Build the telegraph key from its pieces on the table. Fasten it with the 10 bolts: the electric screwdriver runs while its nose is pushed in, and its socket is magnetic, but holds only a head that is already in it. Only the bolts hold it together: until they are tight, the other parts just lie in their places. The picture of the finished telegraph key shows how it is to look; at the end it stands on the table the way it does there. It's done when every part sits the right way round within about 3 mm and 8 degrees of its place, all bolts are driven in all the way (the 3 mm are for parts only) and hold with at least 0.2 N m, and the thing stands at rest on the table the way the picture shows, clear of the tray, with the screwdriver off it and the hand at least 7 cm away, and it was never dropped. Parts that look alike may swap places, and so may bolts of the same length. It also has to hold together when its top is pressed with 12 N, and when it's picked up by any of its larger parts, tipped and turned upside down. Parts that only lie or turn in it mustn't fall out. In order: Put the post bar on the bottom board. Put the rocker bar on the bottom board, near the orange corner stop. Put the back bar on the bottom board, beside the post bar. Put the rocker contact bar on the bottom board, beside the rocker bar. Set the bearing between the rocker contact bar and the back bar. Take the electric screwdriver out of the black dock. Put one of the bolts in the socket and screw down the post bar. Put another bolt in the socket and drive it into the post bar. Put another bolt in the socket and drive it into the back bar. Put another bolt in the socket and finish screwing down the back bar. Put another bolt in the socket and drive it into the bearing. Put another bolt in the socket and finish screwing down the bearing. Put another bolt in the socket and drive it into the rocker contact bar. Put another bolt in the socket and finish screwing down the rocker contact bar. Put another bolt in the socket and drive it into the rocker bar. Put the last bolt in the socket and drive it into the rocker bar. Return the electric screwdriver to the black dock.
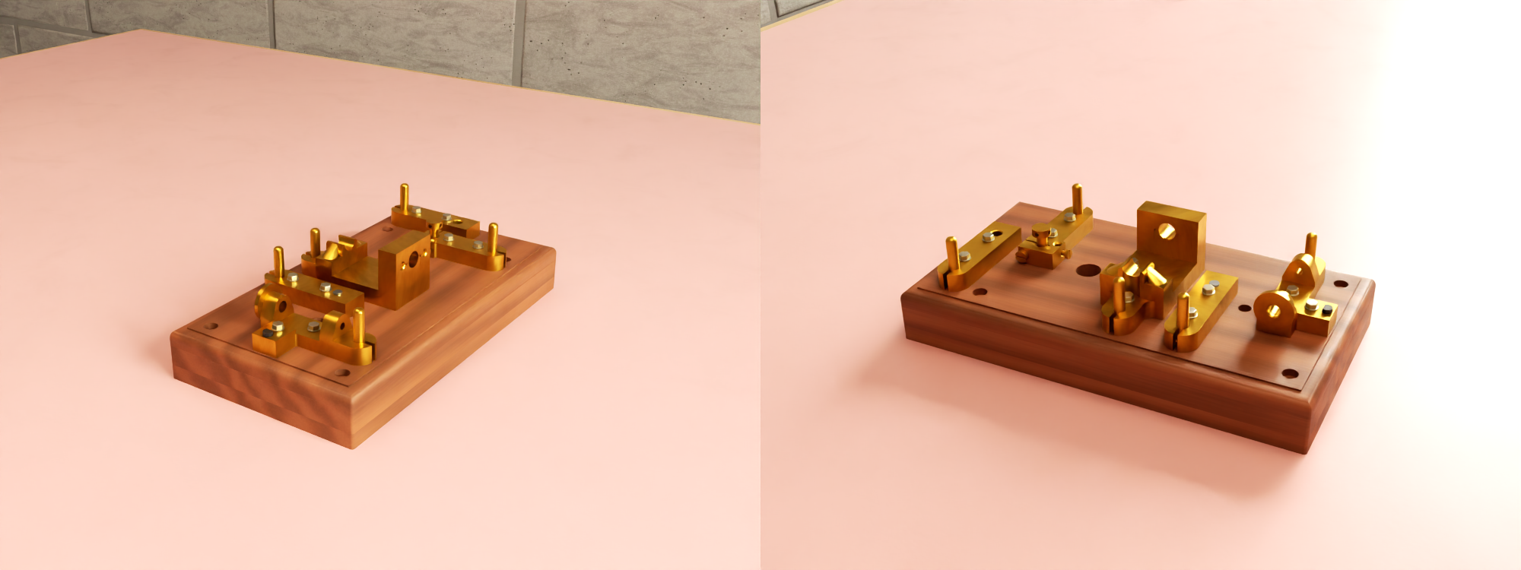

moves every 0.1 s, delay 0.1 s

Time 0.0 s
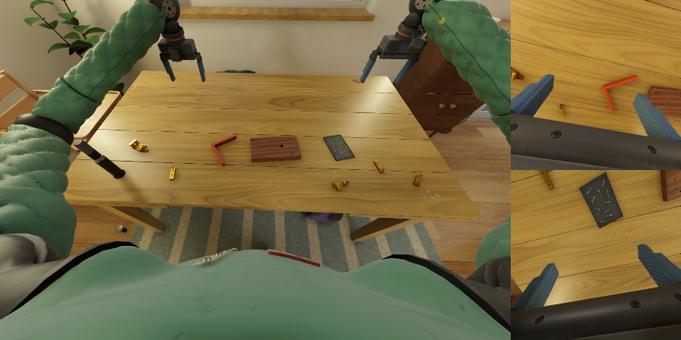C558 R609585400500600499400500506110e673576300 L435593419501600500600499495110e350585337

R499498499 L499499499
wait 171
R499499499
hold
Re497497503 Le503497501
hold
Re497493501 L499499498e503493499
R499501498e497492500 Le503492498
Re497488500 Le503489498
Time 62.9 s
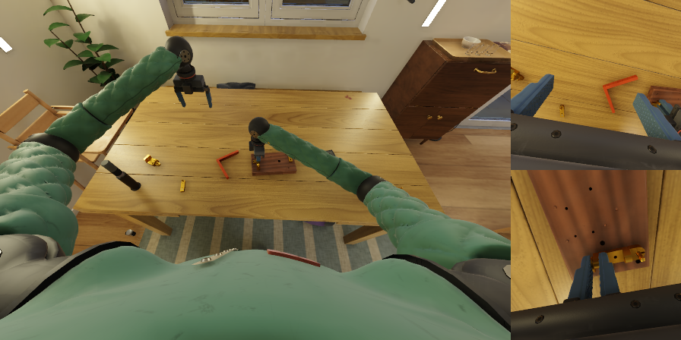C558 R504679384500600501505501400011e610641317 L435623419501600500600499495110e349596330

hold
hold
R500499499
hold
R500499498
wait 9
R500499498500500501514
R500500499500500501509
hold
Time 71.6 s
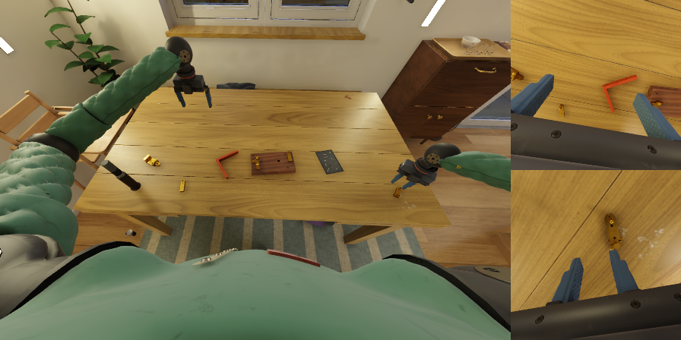C558 R670676340500600499577500436038e693554235 L435623420501600500600499495110e348596331

R520516494500497500500
R507514497
R500508498
hold
hold
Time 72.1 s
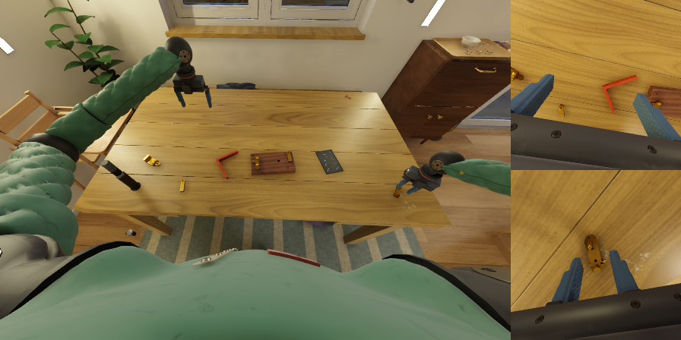C558 R674681339499600499578500438038e693556235 L434623419501600500600499495110e348596331

hold
hold
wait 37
R499498499500500500493
R499502501
R498507503501500500500
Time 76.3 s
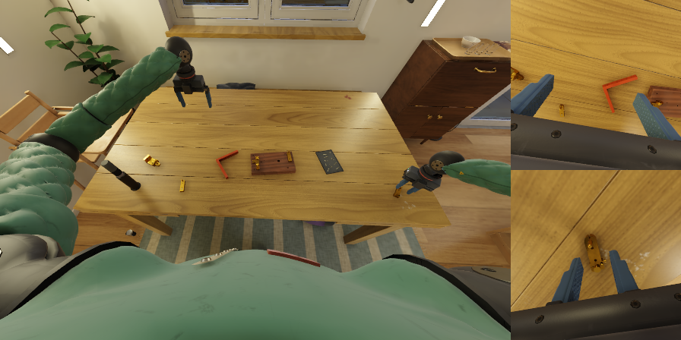C558 R674681339500600499578500438038e693557236 L434623420501600500600499495110e348596331

R498511502
R499513500
R500511499
R499507499
R499502500
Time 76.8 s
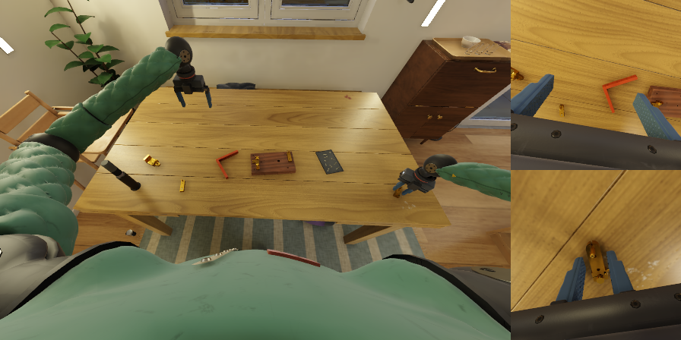C558 R673688340499600500578500438031e692561237 L434623419501600500600499495110e348596331

hold
hold
R499498499500500499470
hold
hold
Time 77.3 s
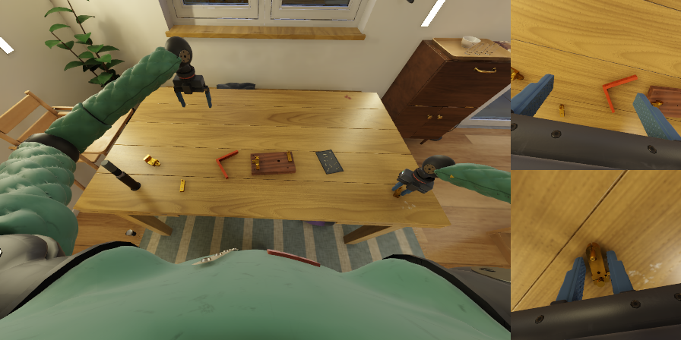C558 R673689340500600500578500438027e692562237 L434623419501600500600499495110e348596331

hold
hold
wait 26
R499493499
R499486500
R494480501500495500500
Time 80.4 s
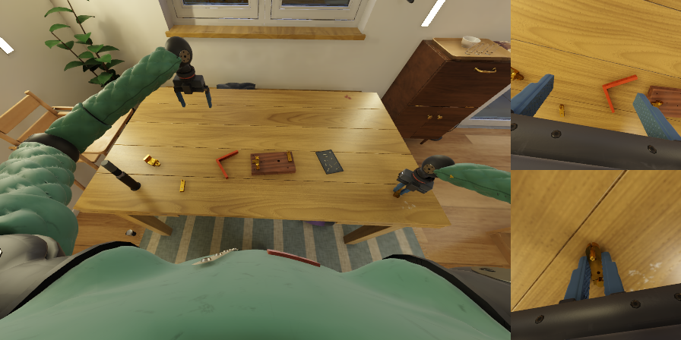C558 R673686340500600500578500438017e692560237 L434623419501600500600499495110e348596331

R487478502500489500500
R475480505500480500500
R464484508500470500500
R457486510500465500500
R455485511500464500500
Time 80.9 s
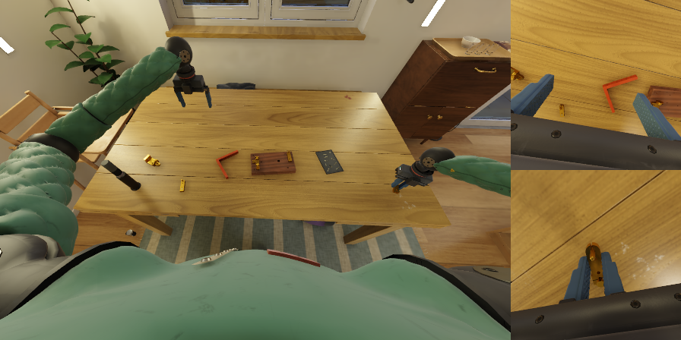C558 R661678343500600500595500470017e692562238 L434623420501600500600499495110e348596331

R454485510500463501500e496522517
R453487510500463501500
R453489512500463500500
R452491513500462500500
R454491512500463500500
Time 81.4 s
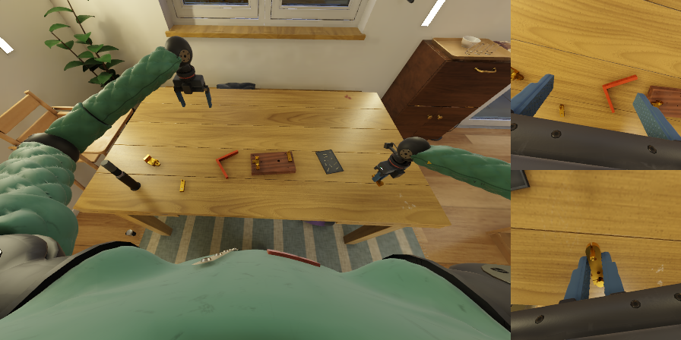C558 R637672351500600500592500538017e690573247 L435622419501600500600499495110e348596331

R453491511500463500500
R453493511500463500500
R452494511500462500500
R454494511500462500500e485527533
R453494512500462500500
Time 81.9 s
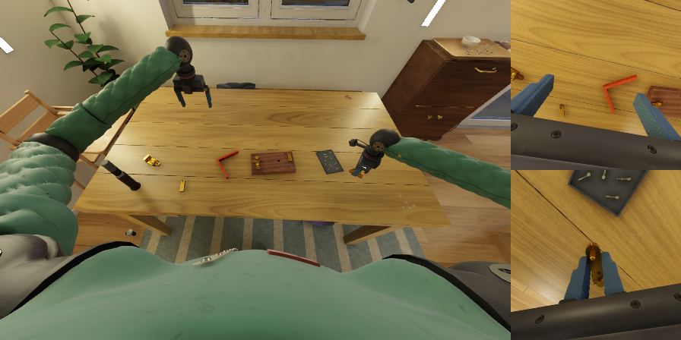C558 R609669359500600499539500592017e685587260 L435622419501600500600499495110e348596331

R453494512500462500500
R453495511500462500500
R454495511500462500500
R455495511500463500500
R454496511500462501500
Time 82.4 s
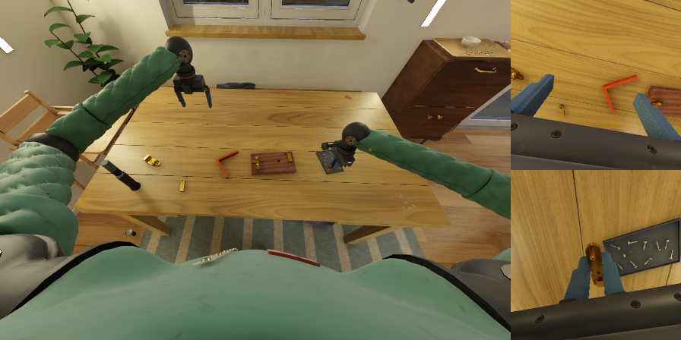C558 R586667365500600499476501597017e675599278 L435623419501600500600499495110e348596331

R452496512500461501500
R453497511501463500500
R452498511501462500500
R452499512500462500500
R453501511500462500500
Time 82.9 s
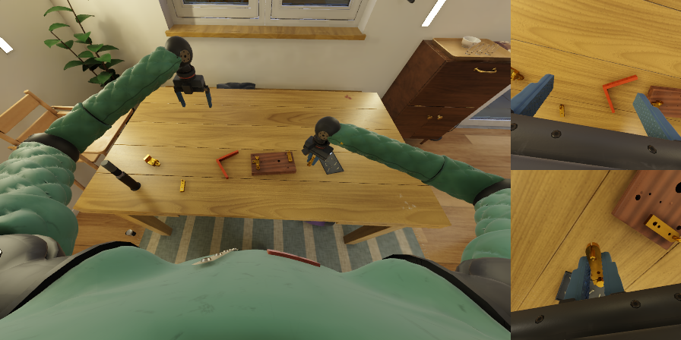C558 R561666372500600500418500557017e662606299 L435623419501600500600499495110e349596330

R456504510500463500500
R458506510500464500500
R466510508501472501500
R479514503501483501500
R491516500500492500500
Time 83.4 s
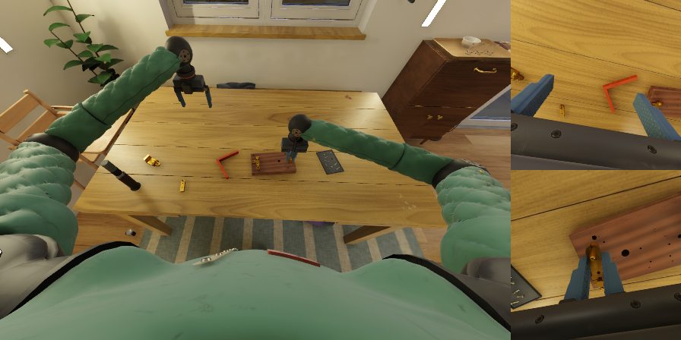C558 R540671377500600500400500500017e649610313 L435623419501600500600499495110e349596330

R497515499500497500500
R500510499
hold
hold
hold
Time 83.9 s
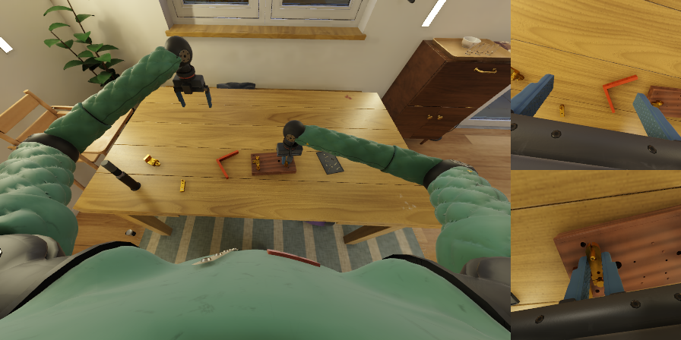C558 R538677377500600500400500495017e647611313 L435623419501600500600499495110e349596330

R501498499
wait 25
R501499499
R501501499
R500503499
R500503499
R500503499
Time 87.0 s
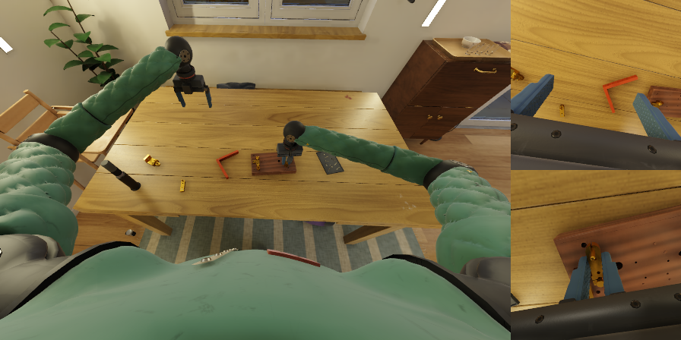C558 R538678377500600500400500495017e647612313 L435623419501600500600499495110e349596330

R500503498
R500503498
R501501499
R501500499
R500500499
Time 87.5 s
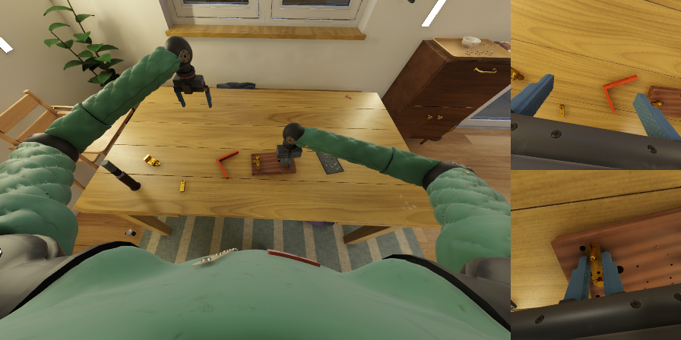C558 R538680377500600500400500495017e647612313 L435623419501600500600499495110e349596330

R500501499
R500501499
R501501499
R501498499
R500498499
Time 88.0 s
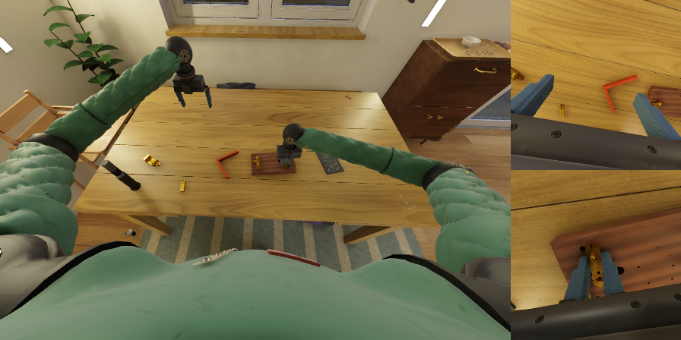C558 R538681377500600500400500495017e647613313 L435623419501600500600499495110e349596330

R500498499
hold
hold
hold
hold
R500499499
R500500499
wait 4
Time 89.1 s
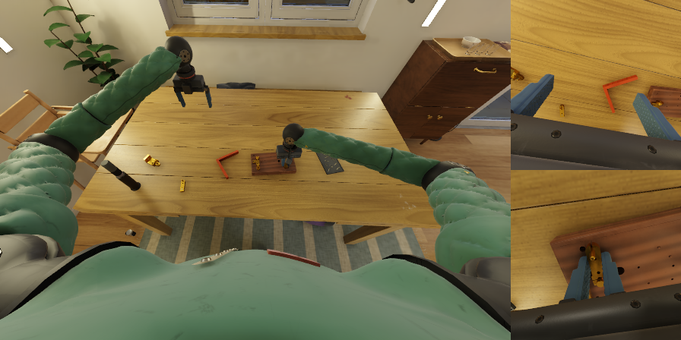C558 R538681377500600500400500495017e647613313 L435623419501600500600499495110e349596330

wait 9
R500500499500500501515
R500500499500500501509
hold
hold
hold
hold
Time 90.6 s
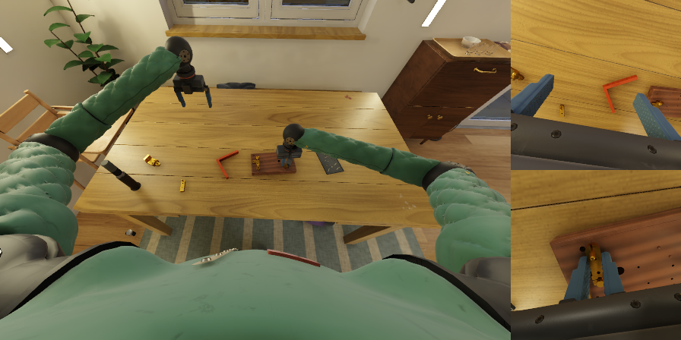C558 R538681377500600500400500495025e647613313 L435623419501600500600499495110e349596330

hold
hold
hold
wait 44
R500498499 L500499498500500500497
R500493499 L499502494e498495501
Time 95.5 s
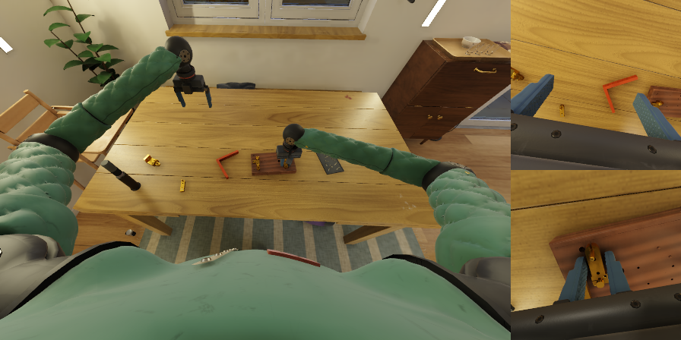C558 R538681377499600500400499495026e647613312 L435623419501600500600499495110e349596330

R500487499 L496506487500499500489e491489496
R501478499 L493514477
R502470498 L490522468500498500490
R516468495 L488527462500497500500e481507474
R532471490 L487527461500497500491
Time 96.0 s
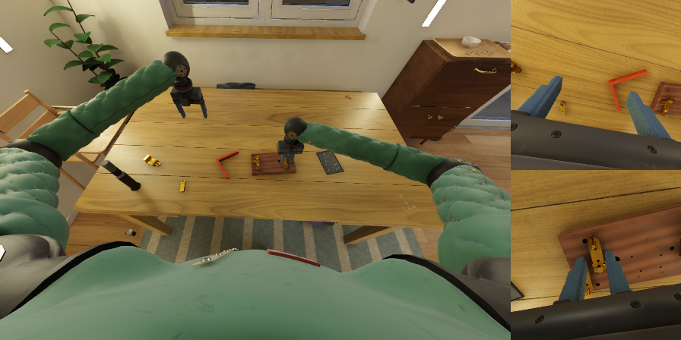C558 R540669376499600500400499495026e651608312 L431633406501600500600499498089e339594320

R544472487 L486529459500498500500
R546473486 L487528459500498500491
R547474486 L486528459500498500500
R545474487 L486527461500498500491
R545473487 L485527461500497500500
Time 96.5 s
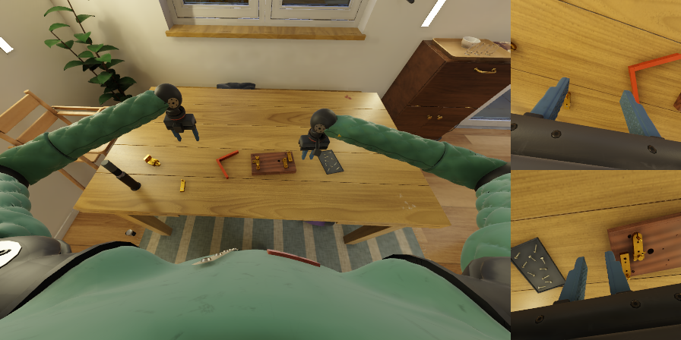C558 R564655369499600500400499495026e669594297 L422648385500600501600500502062e326595302

R544474486 L485527462500497500491
R544474486 L485528462499497500500
R544473488 L486528461499498500491e486492475
R544474487 L485530460500498500500
R545474487 L485531460500498500494
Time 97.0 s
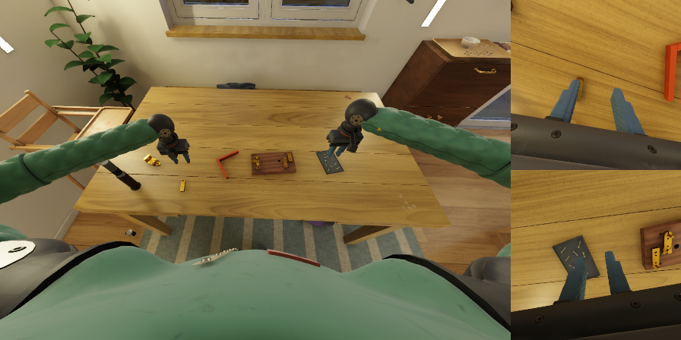C558 R590640362499600500400499495026e683579278 L413666363500600501600500507038e317589286

R544475486 L487531466500498500500
R543475486 L490530473500498500500
R544474487 L494526484
R541475488 L497518494
R532480490 L499510498
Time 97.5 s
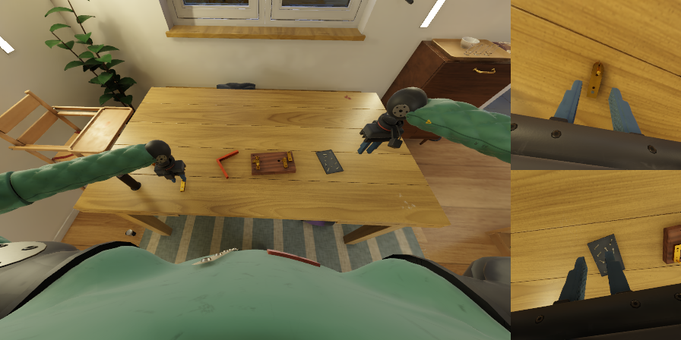C558 R610628356499600500400499495026e691563258 L409679354500600500600500510038e314589278

R521486493 L500503499
R510493496
R503497498
hold
hold
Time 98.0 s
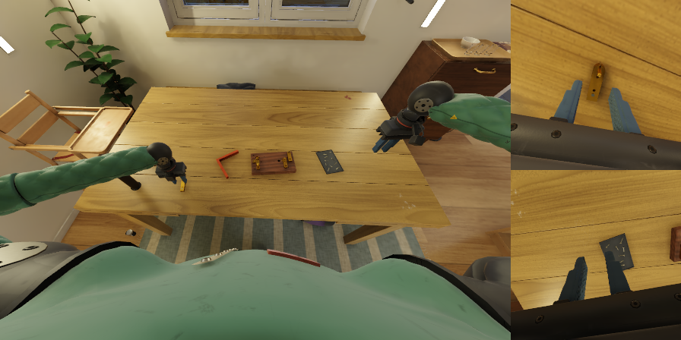C558 R616625354499600500400499495026e692560253 L409680354500600500600500510038e314589278

hold
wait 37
L499499499500500500492
L500503498
L501508496500499500500
L501513496
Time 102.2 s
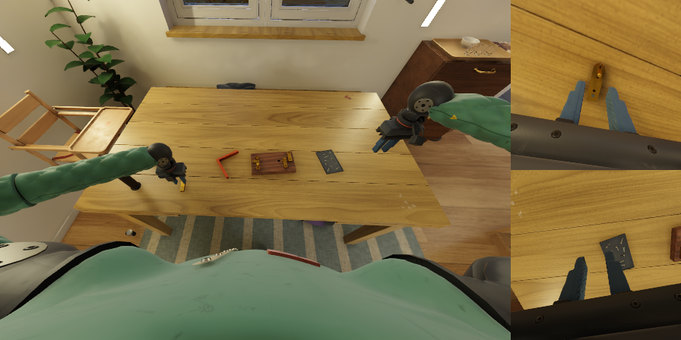C558 R616625354499600500400499495026e692560253 L409683353500600500599500510030e314590278

L500516497
L499514499
L499509499
L500504499
L500501499
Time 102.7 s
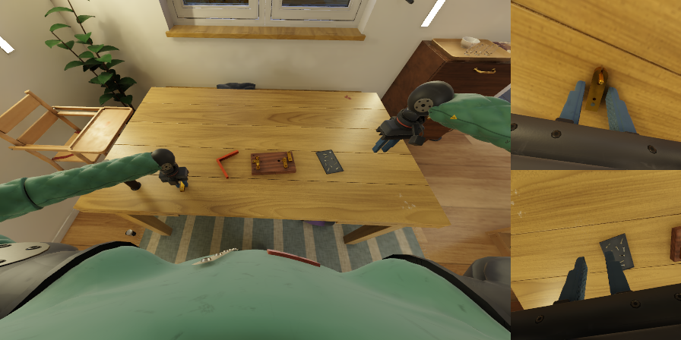C558 R616625354499600500400499495026e692560253 L409689353500600500599500510030e315593278

hold
L499499499500500499470
hold
hold
hold
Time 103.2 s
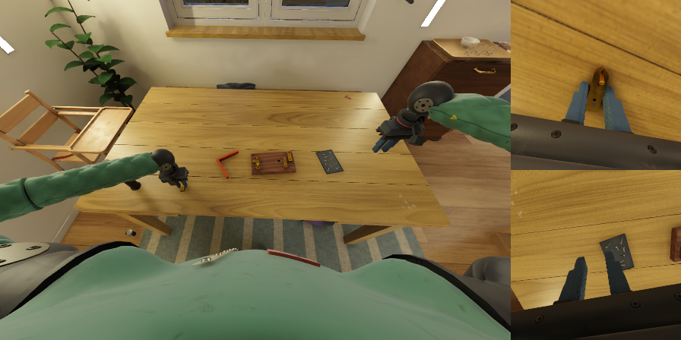C558 R616625354499600500400499495026e692560253 L409689353501600500599499510017e315593278

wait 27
L500496500
L500489500
L504483501
L511479503
L520479507
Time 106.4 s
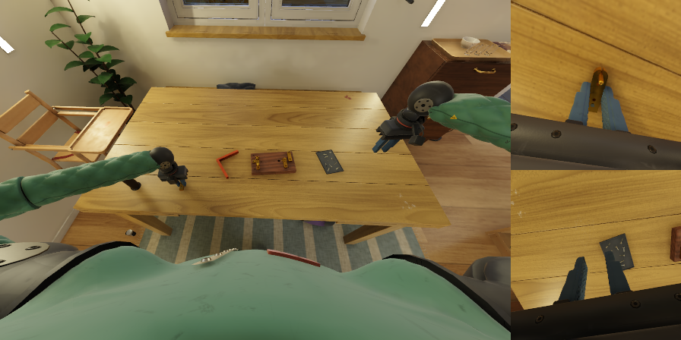C558 R616625354499600500400499495026e692560253 L411684353501600500599499511017e315592279

L532480511e516519525
L540483514500501501500
L544484515
L544485515
L545486516
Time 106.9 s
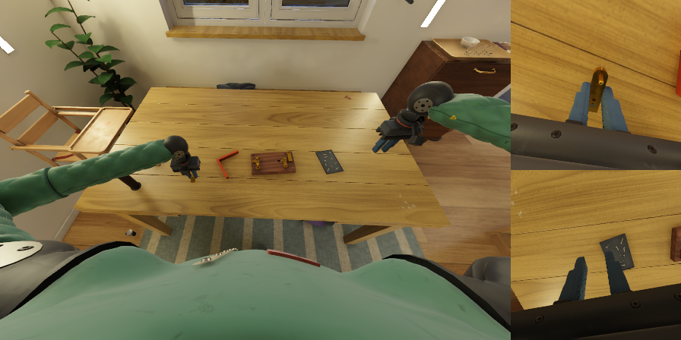C558 R616625354499600500400499495026e692560253 L430675360500600500600500510017e326605293

L545488516501501499500e533525537
L544491515
L543492515
L544493517
L545493517
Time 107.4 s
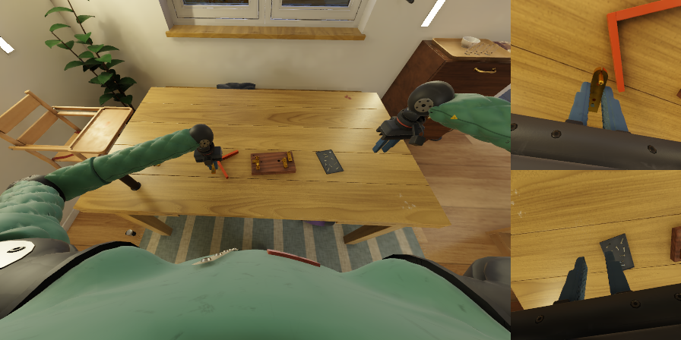C558 R616625354499600500400499495026e692560252 L457669369501600501600499509017e344617311

L546493515500501500500
L546493514e543513534
L546493514
L544494514
L544496514501501500500
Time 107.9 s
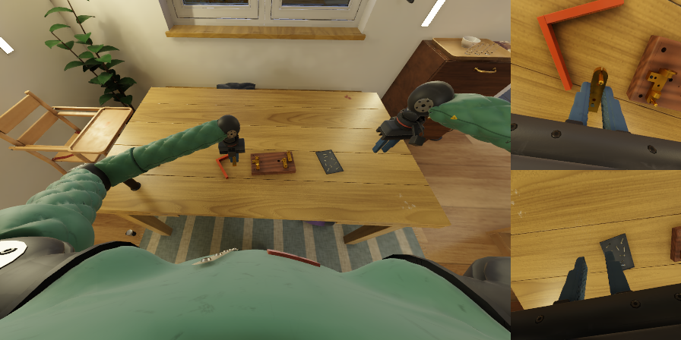C558 R615625354499600500400499495026e691560252 L482667377500600500600499508017e366625327

L544499515
L545501517
L543504516
L541506516501501499500e543504520
L533510512
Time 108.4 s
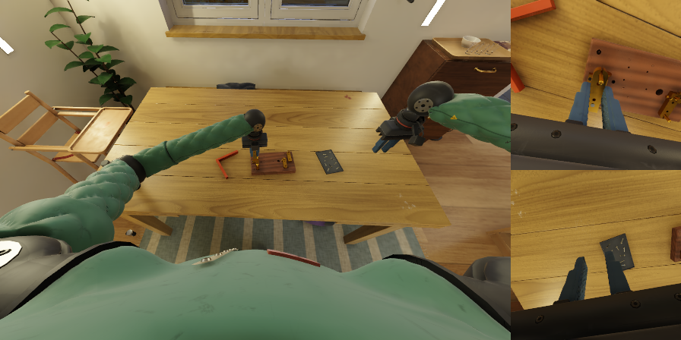C558 R615625353499600500400499495026e691560252 L503669385500600500600500507017e389629338

L521515507
L510518502
L502517500
L499512499500500500500
L499505499
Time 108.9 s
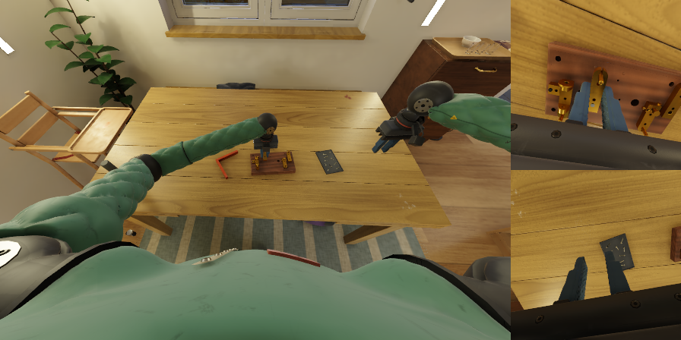C558 R615625353499600500400499495026e691560252 L512678388501600501600499506017e395632338

hold
hold
hold
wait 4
L499498499
hold
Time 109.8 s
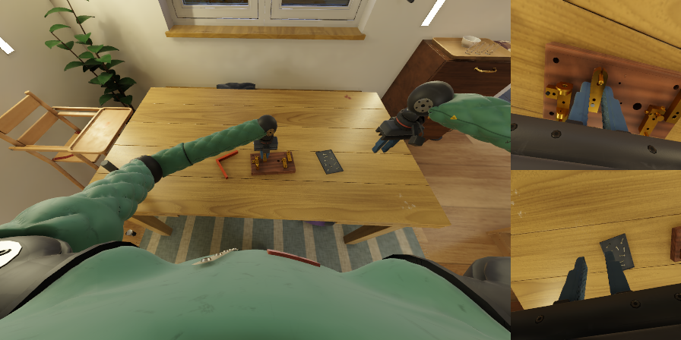C558 R615625353499600500400499495026e691560252 L512678388501600501600499506017e395632338

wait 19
L499499499
L498501499
L498502498499500500500
L498503498
L499502498
L499502498
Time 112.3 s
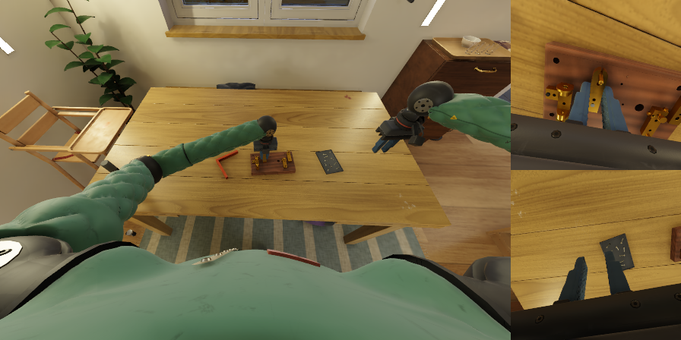C558 R615625353499600500400499495026e691560252 L511680388500600500600500506017e395633337

hold
L498500499
L498500499
L499498499
L499498499
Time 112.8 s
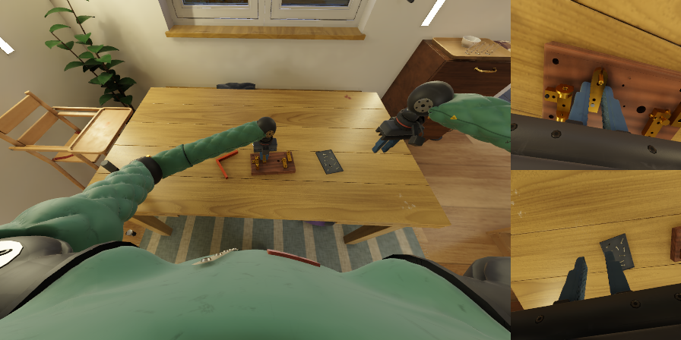C558 R615625353499600500400499495026e691560252 L511681387501600500600499506017e395633337

hold
hold
hold
hold
hold
L499499499
hold
L499500499
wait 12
L499499499500500500515
L499499499500500500509
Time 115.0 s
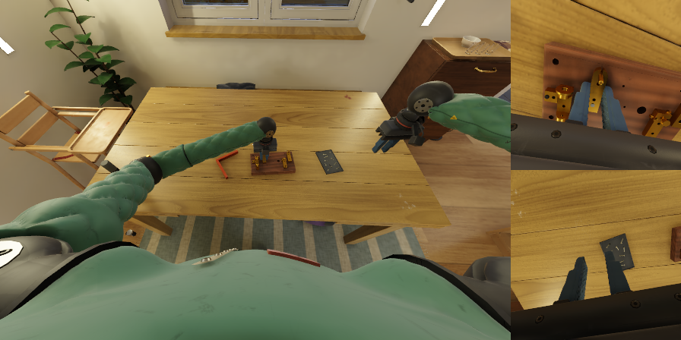C558 R615625353499600500400499495026e691560252 L511681388500600500600500506020e395633337

hold
hold
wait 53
L500496499
L500490499
L499482499
